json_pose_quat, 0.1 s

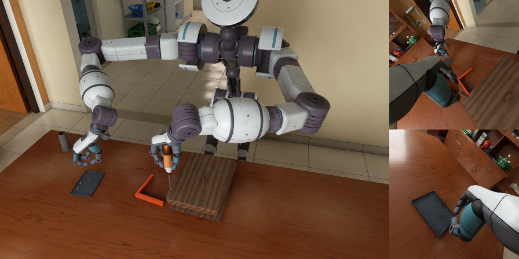R 640 -508 61, -4 5 -100, 48 -88 -6, 0, tips 24 44 133, 27 73 135, 9 54 91. L 732 -89 236, 3 4 -100, 33 94 5, 25, tips 22 -34 153, 34 -79 154, 8 -79 154. Base. Camera 1537 259 971, -79 -24 -56, -28 96 -2
{"right": {"position": [0.640, -0.508, 0.061], "rotation": [0.028, -0.968, -0.248, 0.015], "gripper": 0.000, "thumb": [0.024, 0.044, 0.133], "index": [0.027, 0.073, 0.135], "middle": [0.009, 0.054, 0.091]}, "left": {"position": [0.732, -0.089, 0.236], "rotation": [0.011, 0.169, 0.985, 0.022], "gripper": 0.025, "thumb": [0.022, -0.034, 0.153], "index": [0.034, -0.079, 0.154], "middle": [0.008, -0.079, 0.154]}, "base": [0.000, 0.000, 0.000]}

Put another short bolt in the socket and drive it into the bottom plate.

{"right": {"position": [0.644, -0.513, 0.038], "rotation": [0.001, -0.963, -0.270, -0.001], "thumb": [0.024, 0.043, 0.134], "index": [0.027, 0.072, 0.135], "middle": [0.009, 0.054, 0.093]}, "left": {"position": [0.732, -0.089, 0.237], "rotation": [0.012, 0.169, 0.985, 0.021], "gripper": 0.010, "thumb": [0.024, -0.059, 0.145], "index": [0.032, -0.067, 0.150], "middle": [0.008, -0.069, 0.150]}}
